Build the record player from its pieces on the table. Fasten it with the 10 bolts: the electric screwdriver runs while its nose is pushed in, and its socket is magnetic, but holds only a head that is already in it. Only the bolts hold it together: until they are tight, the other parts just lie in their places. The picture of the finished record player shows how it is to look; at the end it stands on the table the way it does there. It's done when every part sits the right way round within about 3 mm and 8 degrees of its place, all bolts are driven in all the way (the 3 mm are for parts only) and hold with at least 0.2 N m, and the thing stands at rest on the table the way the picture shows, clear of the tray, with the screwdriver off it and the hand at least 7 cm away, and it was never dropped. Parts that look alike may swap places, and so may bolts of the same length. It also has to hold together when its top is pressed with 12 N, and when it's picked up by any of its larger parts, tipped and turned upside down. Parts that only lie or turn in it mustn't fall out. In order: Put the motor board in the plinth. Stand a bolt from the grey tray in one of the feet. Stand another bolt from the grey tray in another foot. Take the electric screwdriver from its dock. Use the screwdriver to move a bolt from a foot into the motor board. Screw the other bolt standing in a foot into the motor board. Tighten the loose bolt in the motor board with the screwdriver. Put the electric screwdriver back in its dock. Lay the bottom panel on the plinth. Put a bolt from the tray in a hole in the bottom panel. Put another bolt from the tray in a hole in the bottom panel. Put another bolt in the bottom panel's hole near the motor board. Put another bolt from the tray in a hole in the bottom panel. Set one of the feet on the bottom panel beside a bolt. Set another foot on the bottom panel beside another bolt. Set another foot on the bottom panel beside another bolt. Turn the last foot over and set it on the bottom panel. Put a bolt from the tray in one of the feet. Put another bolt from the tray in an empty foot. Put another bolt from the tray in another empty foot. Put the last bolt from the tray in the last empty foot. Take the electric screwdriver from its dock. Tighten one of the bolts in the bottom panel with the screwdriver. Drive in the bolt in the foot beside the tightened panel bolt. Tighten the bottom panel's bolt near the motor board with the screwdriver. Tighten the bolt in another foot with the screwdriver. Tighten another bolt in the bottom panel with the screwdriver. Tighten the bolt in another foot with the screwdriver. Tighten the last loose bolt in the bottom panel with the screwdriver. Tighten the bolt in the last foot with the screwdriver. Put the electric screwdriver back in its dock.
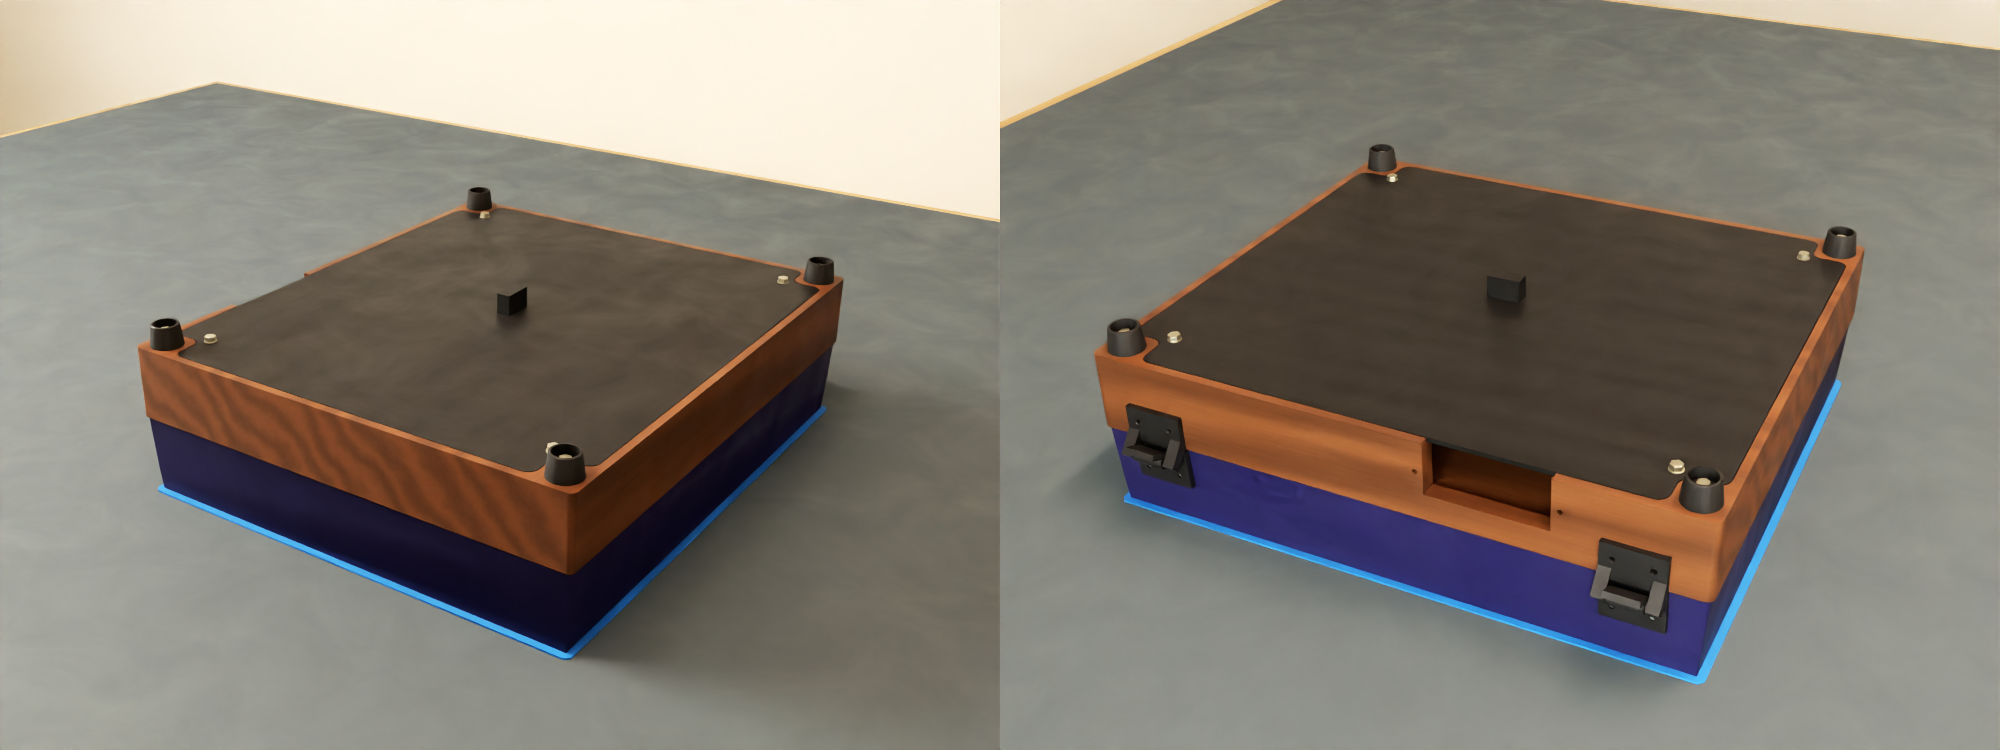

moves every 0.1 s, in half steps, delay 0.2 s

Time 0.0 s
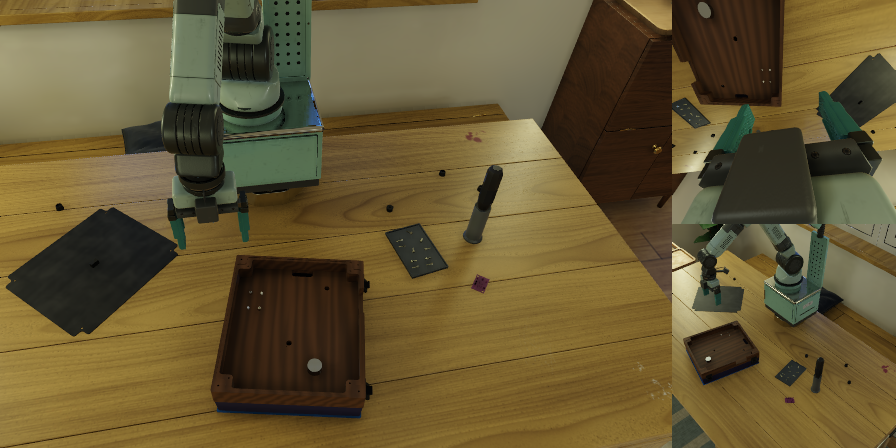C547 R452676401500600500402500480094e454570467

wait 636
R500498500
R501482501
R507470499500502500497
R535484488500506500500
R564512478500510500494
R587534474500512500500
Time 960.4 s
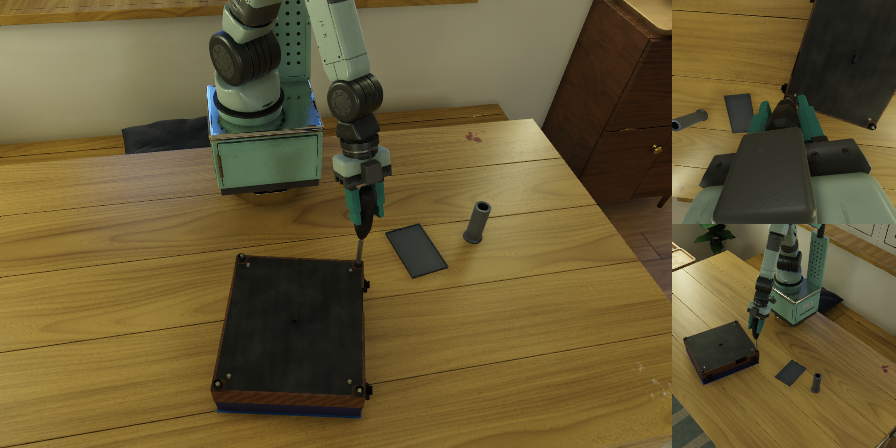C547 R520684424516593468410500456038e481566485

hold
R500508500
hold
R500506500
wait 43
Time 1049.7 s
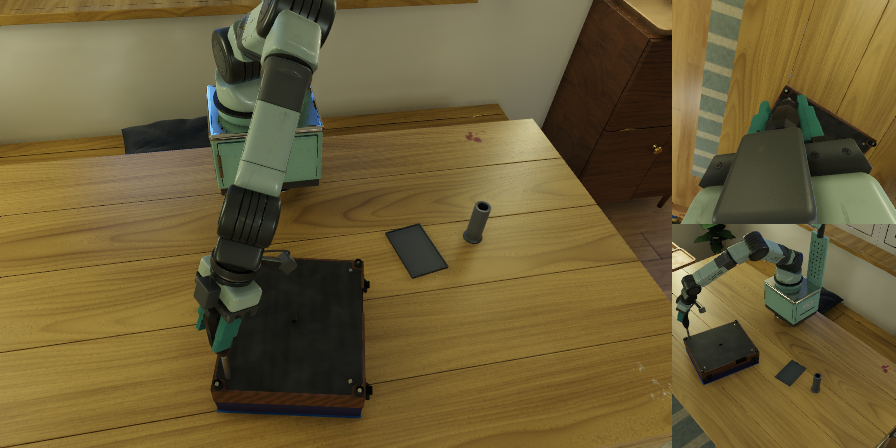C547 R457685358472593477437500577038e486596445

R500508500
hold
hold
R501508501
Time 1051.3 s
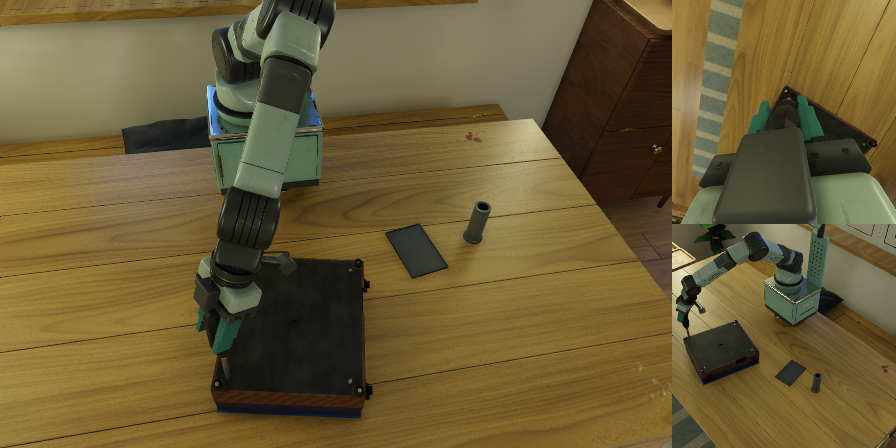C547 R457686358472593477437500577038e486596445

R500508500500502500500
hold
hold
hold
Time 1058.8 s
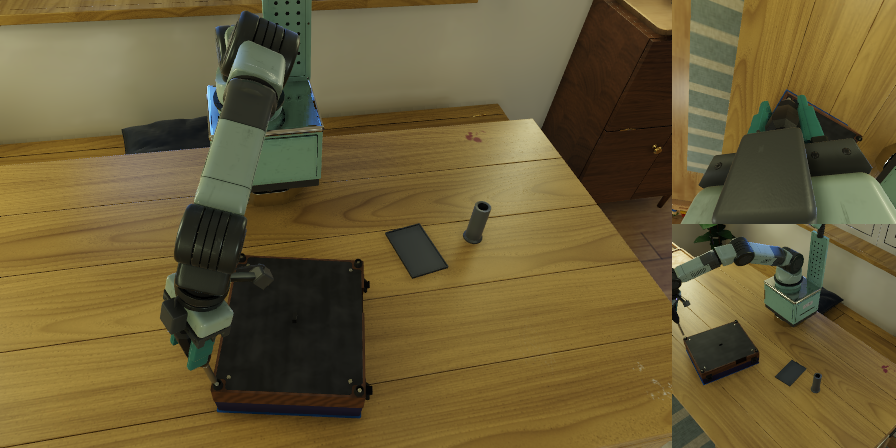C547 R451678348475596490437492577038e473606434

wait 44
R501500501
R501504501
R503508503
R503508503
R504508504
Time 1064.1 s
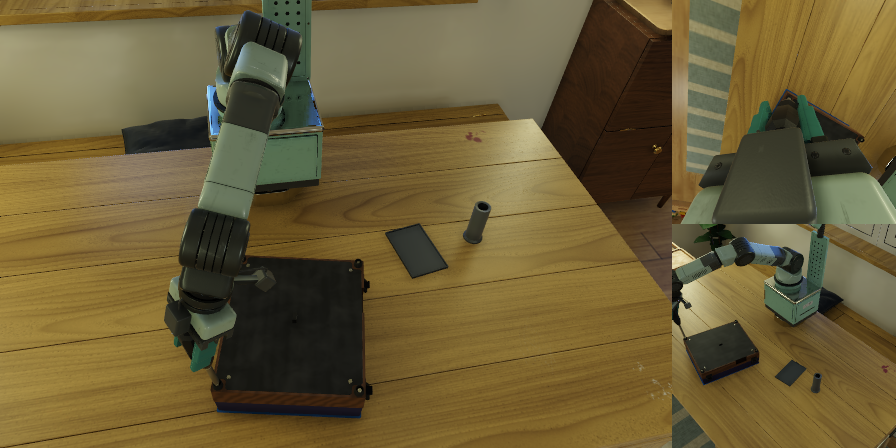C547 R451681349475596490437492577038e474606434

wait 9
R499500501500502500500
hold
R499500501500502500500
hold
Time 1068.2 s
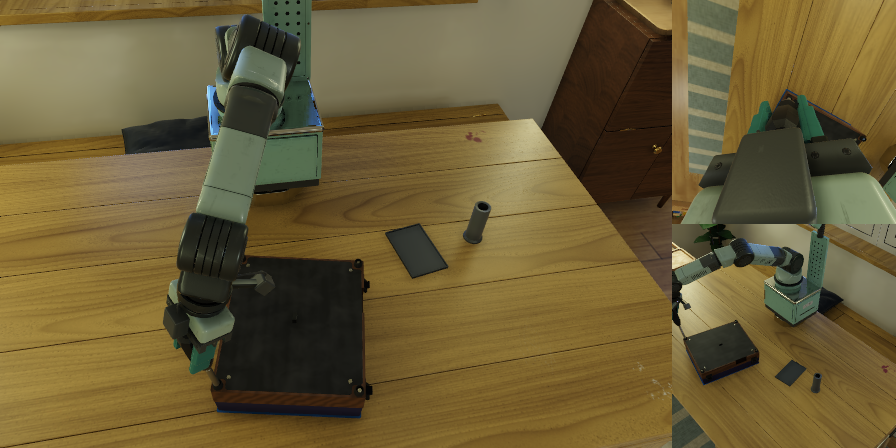C547 R451682349476597491439492579038e473607433

R500500500
R500502500
hold
hold
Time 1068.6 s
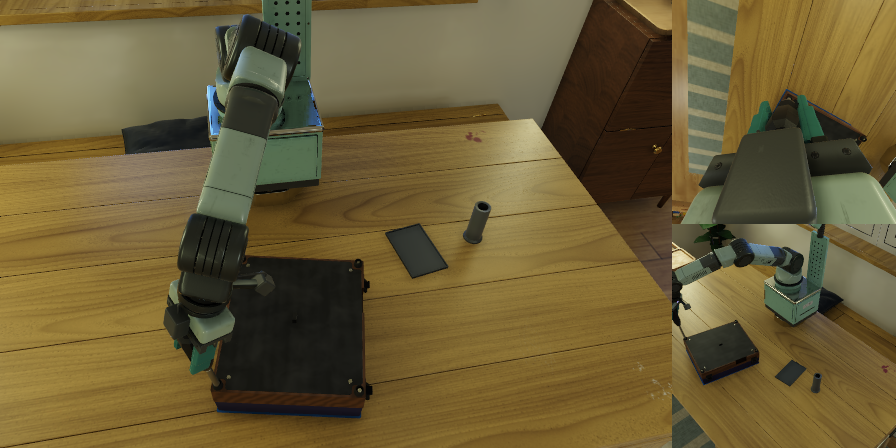C547 R451683349476597491439492579038e474607433

hold
R500500500
hold
hold
hold
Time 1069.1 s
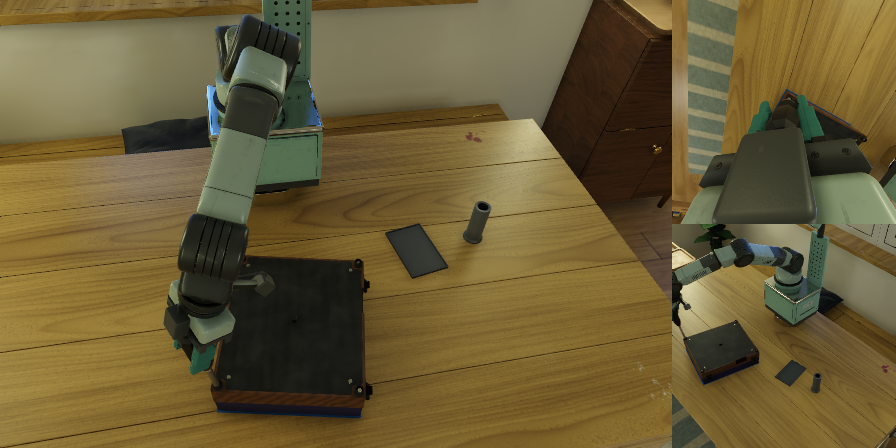C547 R451683349475596491439492579038e474607433

hold
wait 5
R501500501
R502498506496502501500
R504498510493502504500
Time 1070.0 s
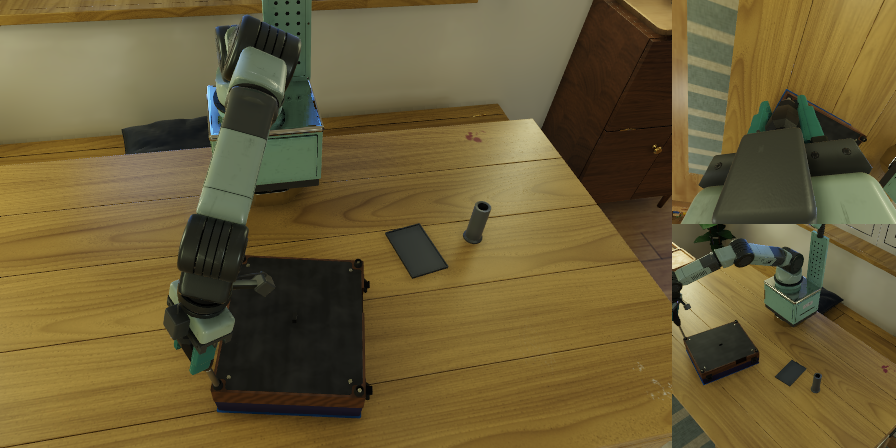C547 R451683349475597491439492579038e473607433

R506496516490500504500
R506496522487500503500
R506496524487500503500
R506498522487500503500
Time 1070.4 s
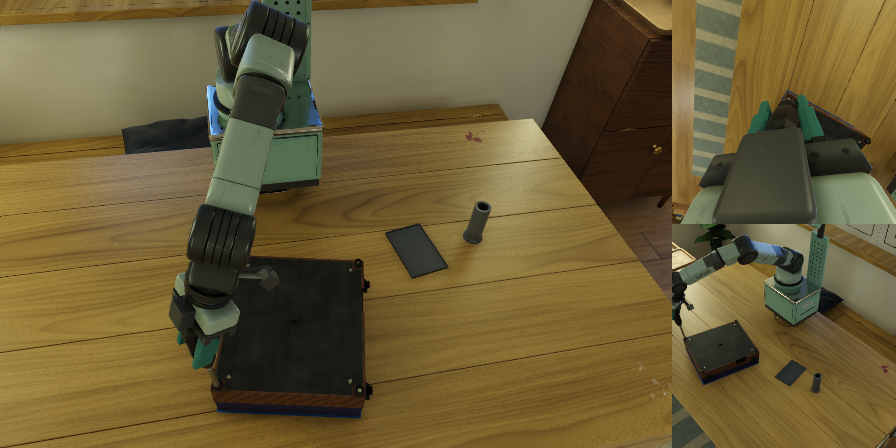C547 R452682351473595485439496579038e476603436

R503498516491500502500e509474522
R504498510494500502500
hold
R501498501
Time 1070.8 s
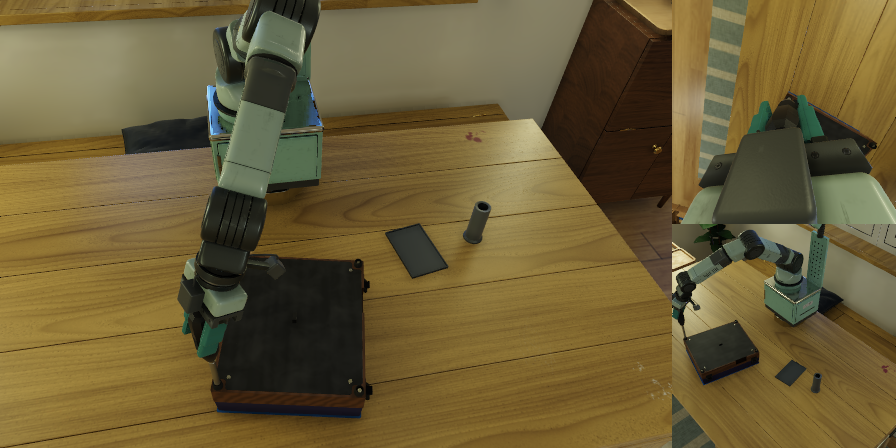C547 R453682355471593477439501580038e480596442

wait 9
R500502500
R500506500
R501510501
R501510501
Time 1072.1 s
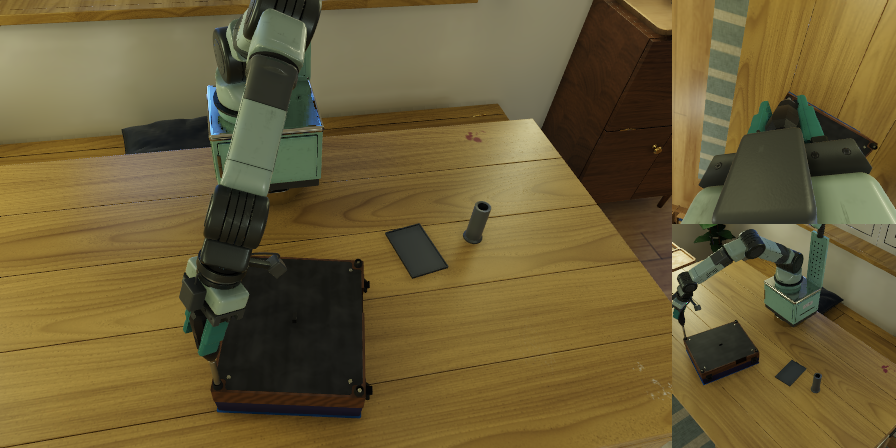C547 R453682355471593477439501580038e481595443

hold
R500508500
hold
hold
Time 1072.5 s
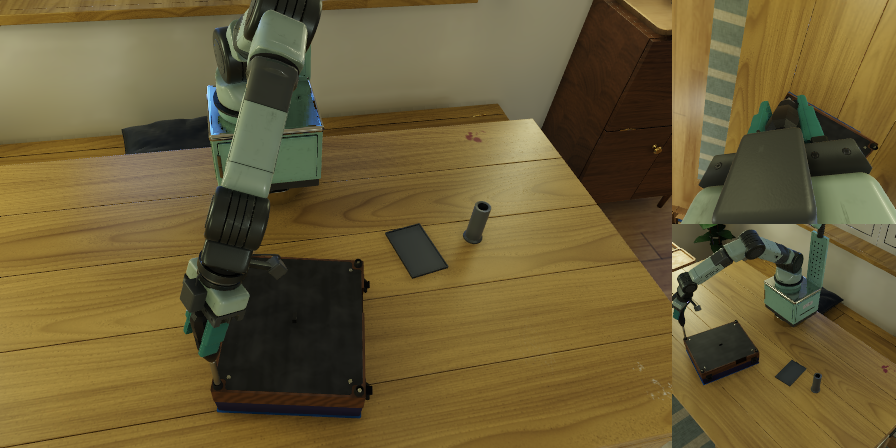C547 R453683355471593477439501580038e481596443

R500510503
hold
hold
hold
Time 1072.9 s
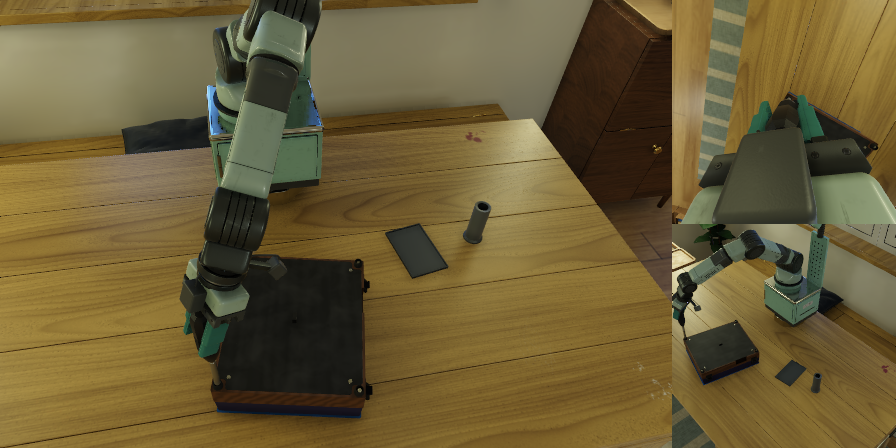C547 R453683355471593477439501580038e481596443

hold
R500508500
hold
R501510501
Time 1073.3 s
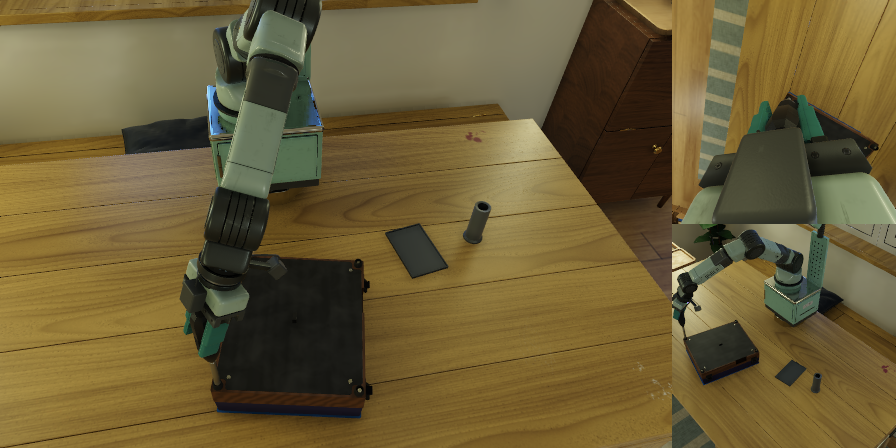C547 R453683355471593476439501579038e481596443

hold
hold
hold
hold
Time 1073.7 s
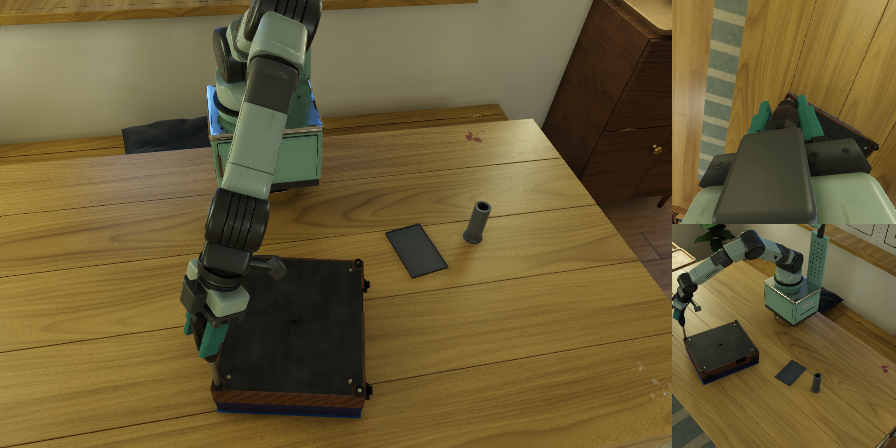C547 R453683355470593477439501579038e481596443

hold
hold
hold
hold
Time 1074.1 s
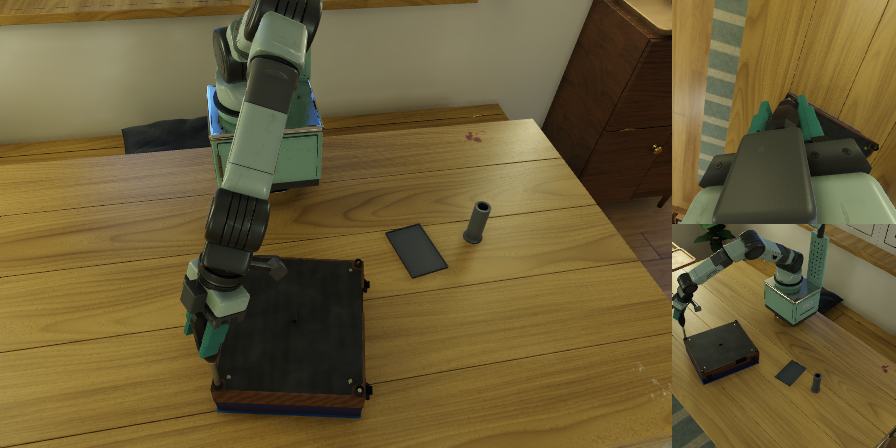C547 R453683355470593477439501579038e481596443

hold
R499510501
hold
hold
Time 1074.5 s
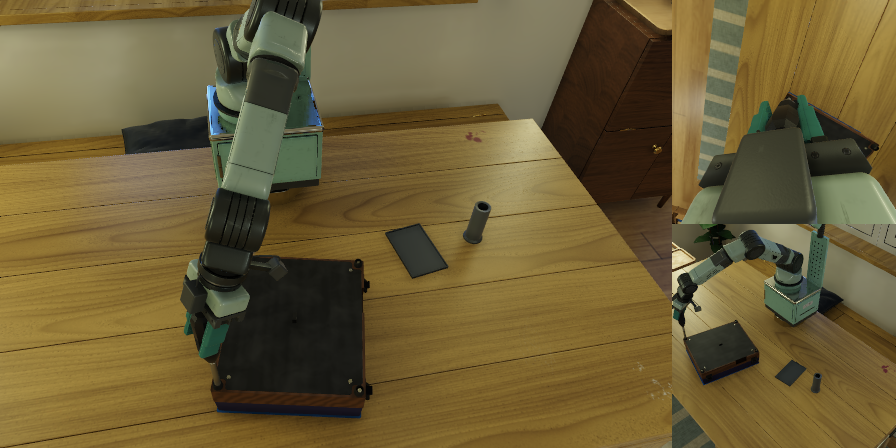C547 R453683355470593477439501579038e481596443

R501508501
hold
R501510501
hold
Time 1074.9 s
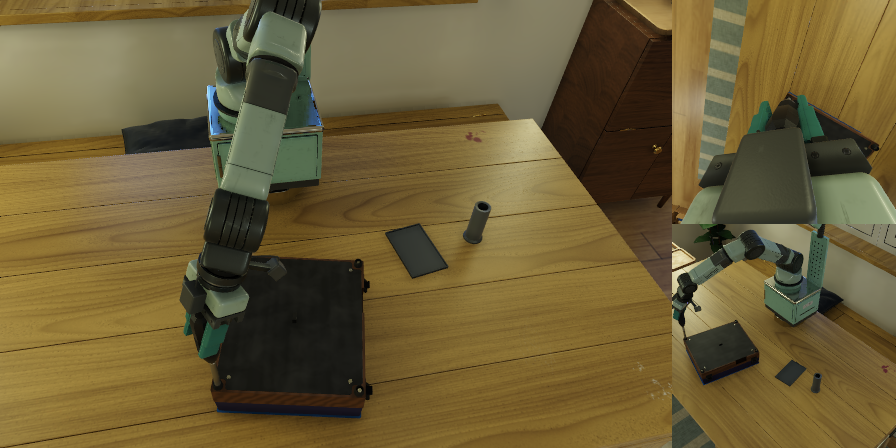C547 R453684355471593477439501580038e481596443

hold
hold
hold
hold
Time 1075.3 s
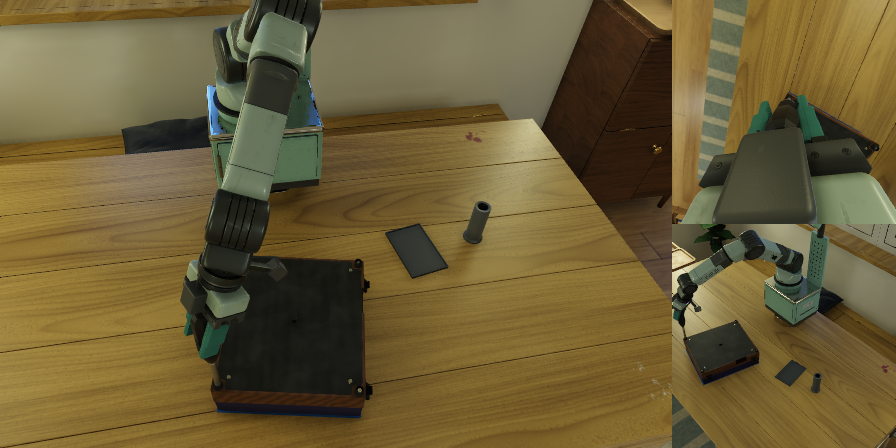C547 R453684355471593477439501579038e481596443

R500510500
hold
hold
hold
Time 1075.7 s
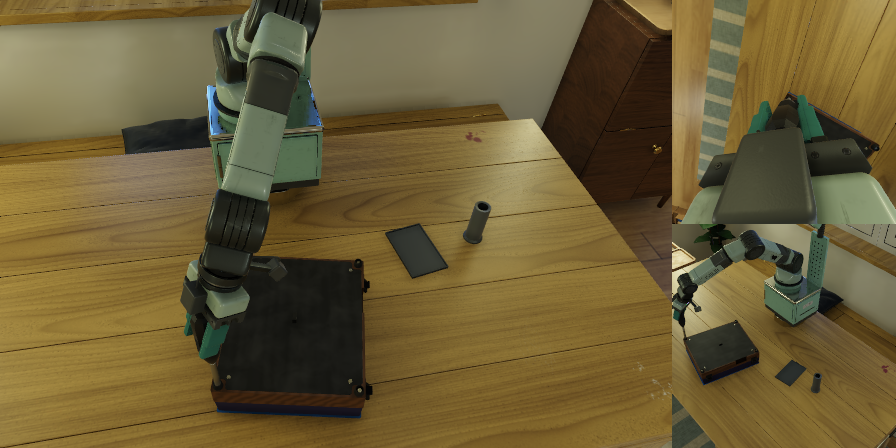C547 R453684355471593477439501579038e481596442

R500510503
hold
hold
hold
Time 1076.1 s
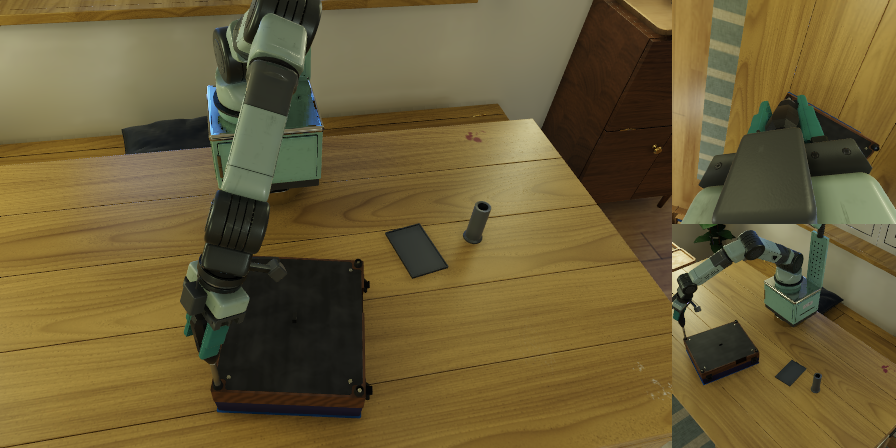C547 R453684355471593477439501579038e481596442

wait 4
R501510501
hold
hold
hold
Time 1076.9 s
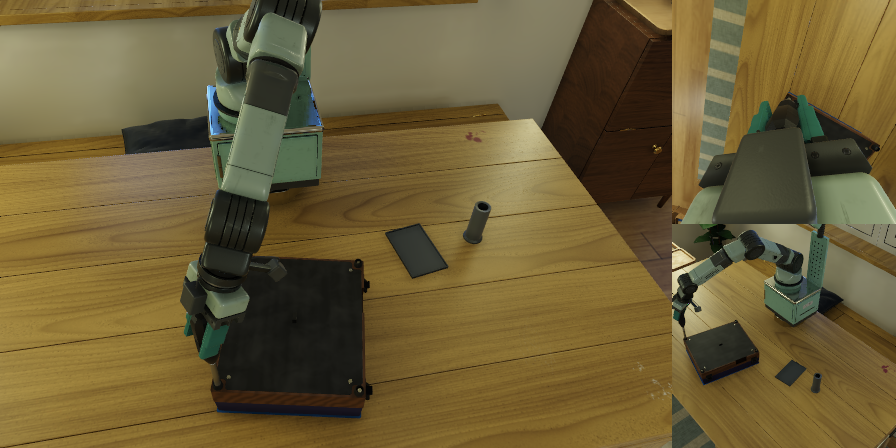C547 R453684355471593477439501579038e481596443

hold
Re492500497
hold
hold
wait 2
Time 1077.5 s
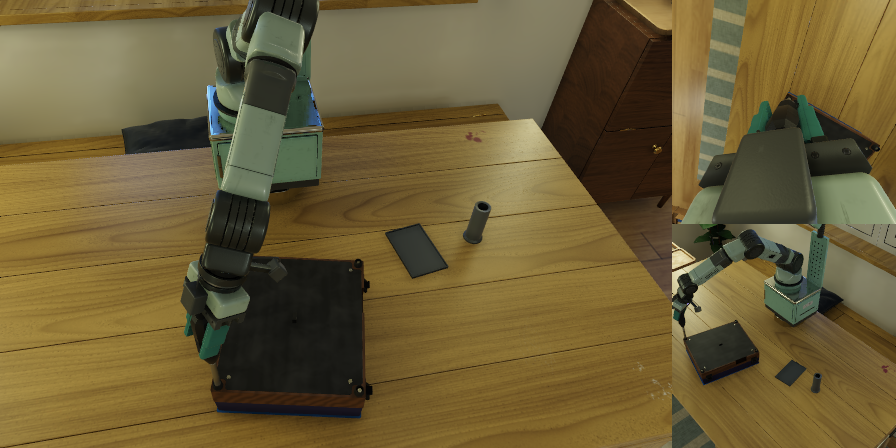C547 R453684355471593477439501579038e480596442

hold
hold
hold
hold
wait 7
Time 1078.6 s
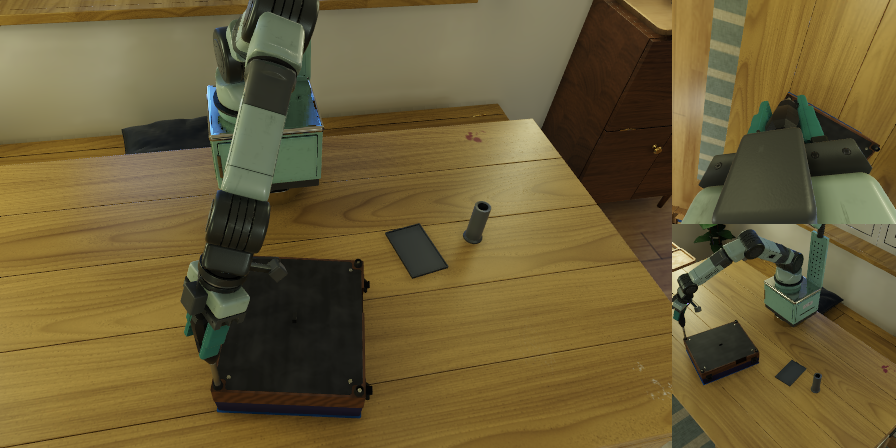C547 R453684355471593477439501579038e480596442

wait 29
R500506500
R501488501
R508468501500498500500
R536460498500482500500
R566462493501466499500
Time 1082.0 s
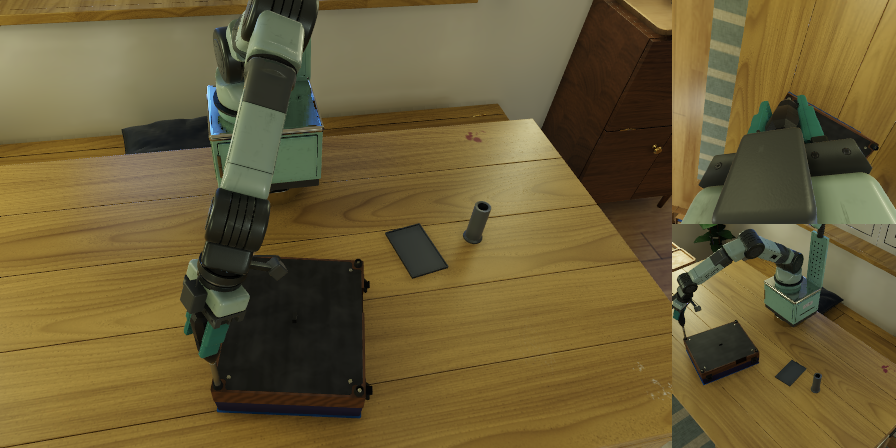C547 R453683355470593476439501579038e480595443

R591478491499452499500
R602490492499444499500
R609496494500440500500
R611496495500442500500
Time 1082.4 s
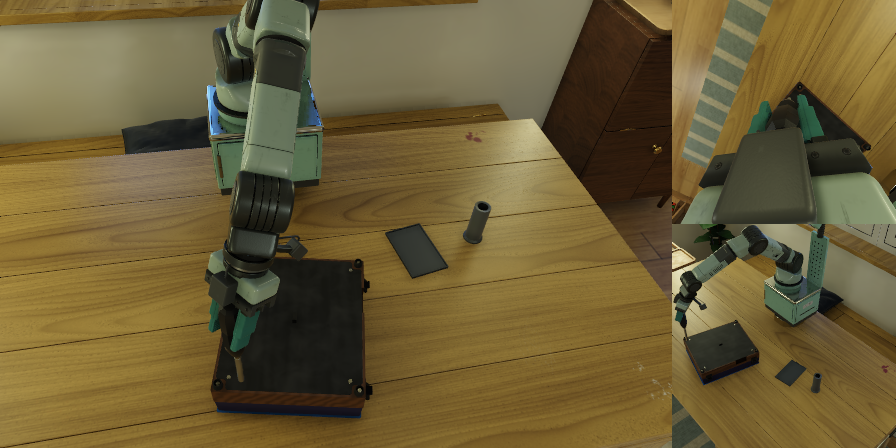C547 R467677354478593470421501561038e481591446

R616498501500442500500
R617498508500442500500
R611498514501444499500
R602498516501446499500
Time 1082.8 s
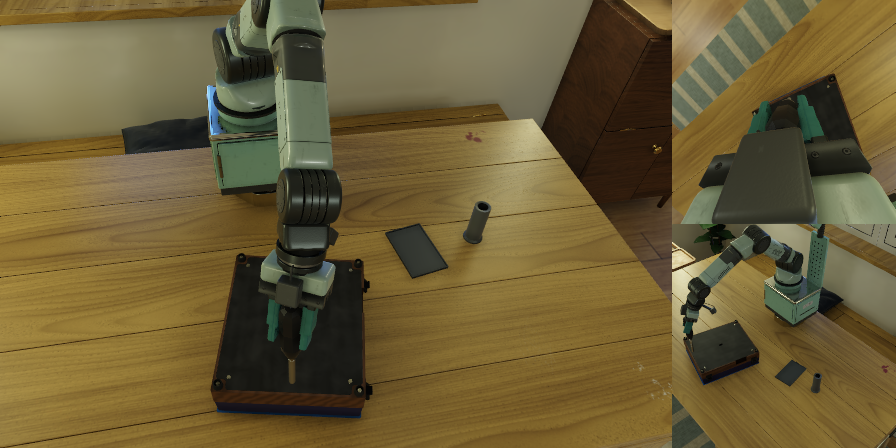C547 R490677353492593463403501524038e482590448

R586496515500454500500
R567498513499466499500
R541506507499480499500
R518516503
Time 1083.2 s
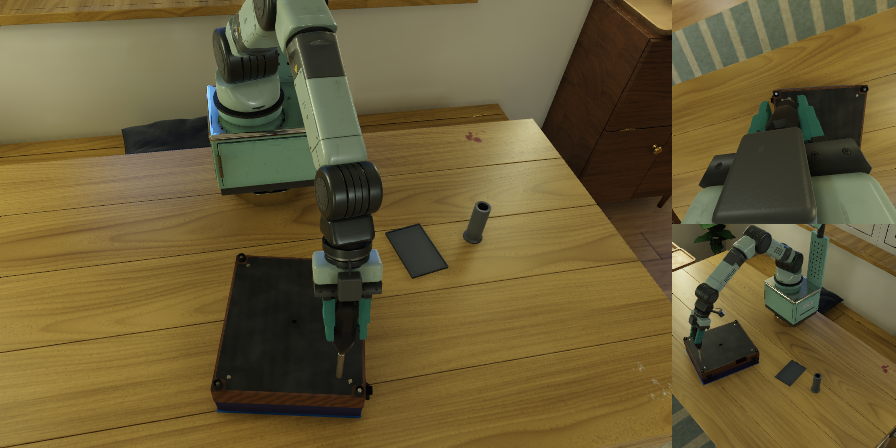C547 R510677356505593463401501489038e483590449

R504514502
hold
hold
hold
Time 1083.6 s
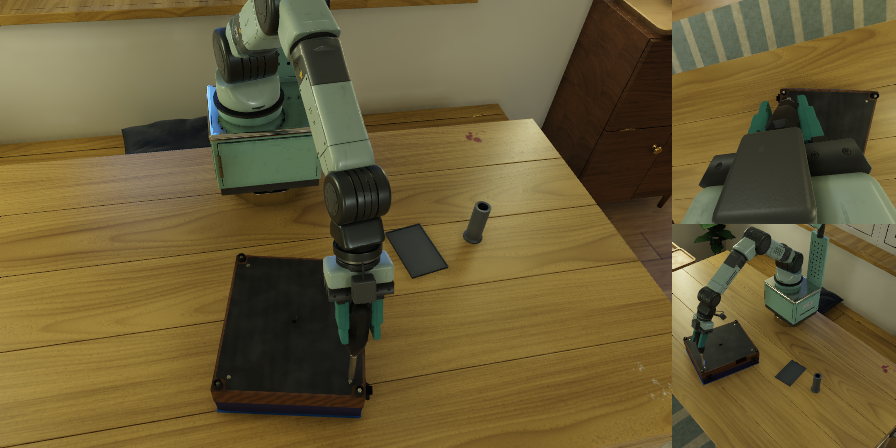C547 R514679357508593463402501483038e484591448

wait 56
R500498500
R500502500
R501504501
R500508503
R500508503
R499508501
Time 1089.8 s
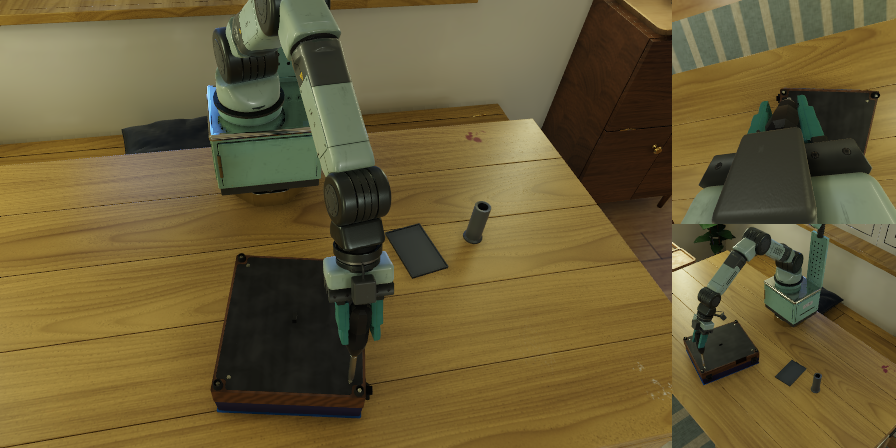C547 R514680357508593463401501483038e484591448

R500506500
hold
hold
hold
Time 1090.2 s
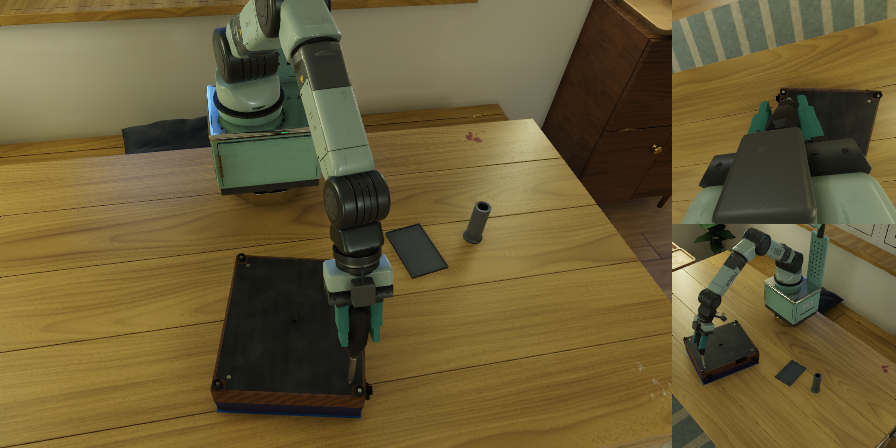C547 R514682357508593463402501483038e484592448

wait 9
R499500501
R497502500501500499500
R497500500
hold
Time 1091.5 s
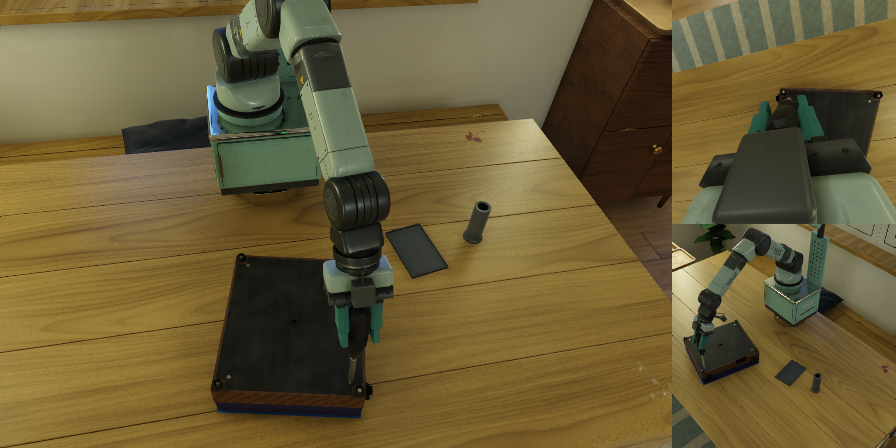C547 R514682357508593463402501483038e484592448

hold
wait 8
R500500500
hold
R500500500
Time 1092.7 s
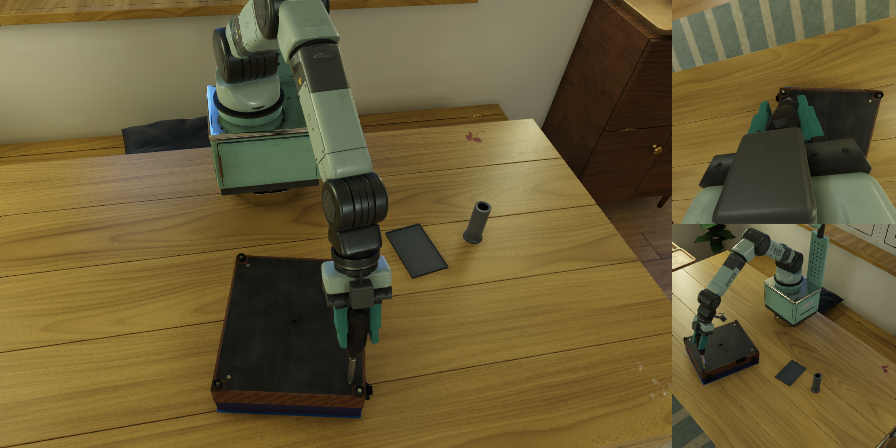C547 R513682357508593464402502483038e484592447

R500500500
R500502500
hold
R500502500
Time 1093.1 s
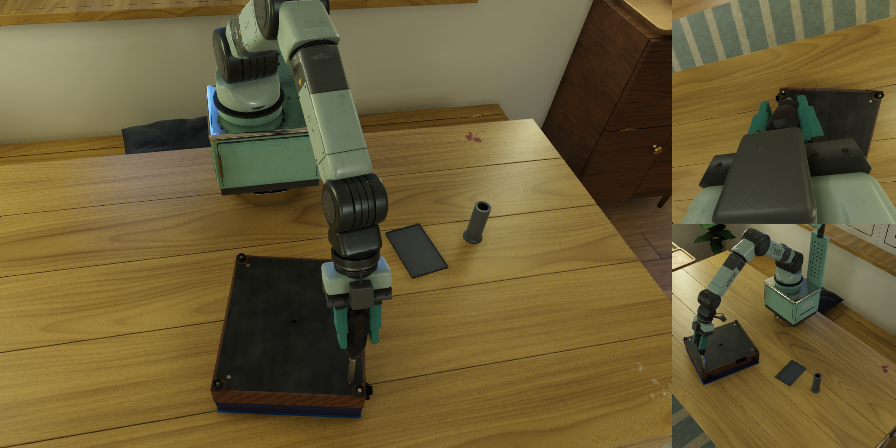C547 R513683357508593464402502483038e484592447

hold
hold
R500500500
hold
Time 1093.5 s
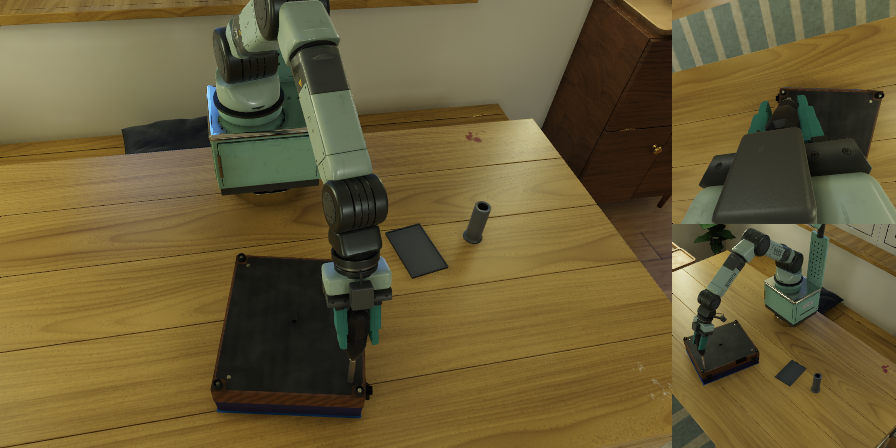C547 R513683357508593464402502483038e484592447

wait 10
R500502500
R500504500
R500508500
hold
hold
R499506501
R499508501
hold
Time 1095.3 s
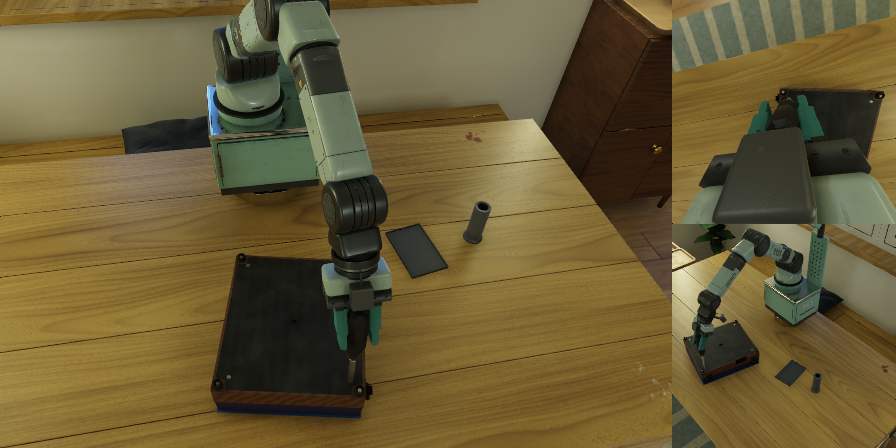C547 R514683357508593464402502483038e484592447

R500508500
hold
R500508500
hold
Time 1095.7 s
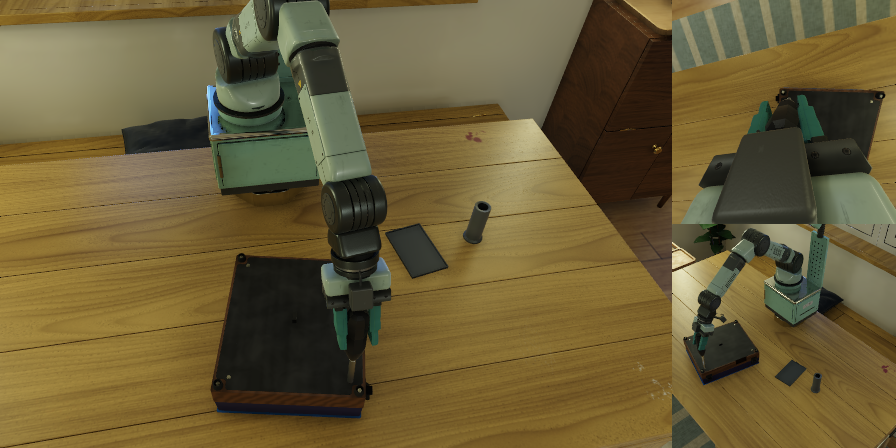C547 R513684357508593463402502483038e484592447

R500508500
hold
hold
R500508500
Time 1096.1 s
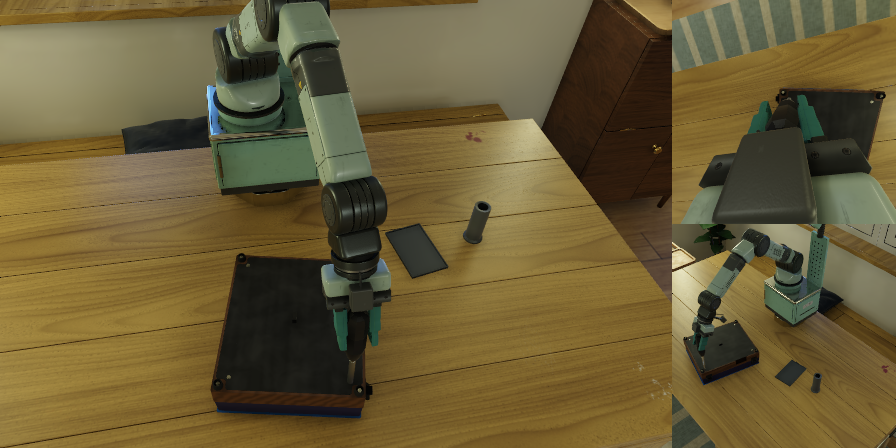C547 R513684357508593463402502483038e484593447

hold
hold
hold
hold
